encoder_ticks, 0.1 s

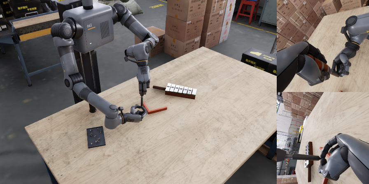R joints 16 12 1 71 90 -75 25, 548 -76 91, -32 94 9, 82 32 -47, 0, tips 18 39 107, 24 53 108, 6 45 63, -14 43 56. L joints 49 26 -55 105 37 -75 33, 551 -79 220, -2 3 -100, -76 65 3, 21, tips 17 -29 123, 25 -66 124, 6 -67 124, -14 -43 56. Torso joints 703. Base. Camera 1245 -891 991, -53 60 -59, 75 66 -1
2225,2180,2054,2856,3072,1195,2338,0,18,39,107,24,53,108,6,45,63,-14,43,56,2606,2339,1427,3239,2471,1194,2428,21,17,-29,123,25,-66,124,6,-67,124,-14,-43,56,703,0,0,2048

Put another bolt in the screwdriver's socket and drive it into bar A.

2224,2180,2054,2858,3072,1195,2339,0,19,41,107,24,48,105,6,45,63,-13,42,57,2603,2340,1426,3247,2467,1190,2433,7,21,-58,111,25,-54,120,5,-51,116,-13,-43,57,703,0,0,2048
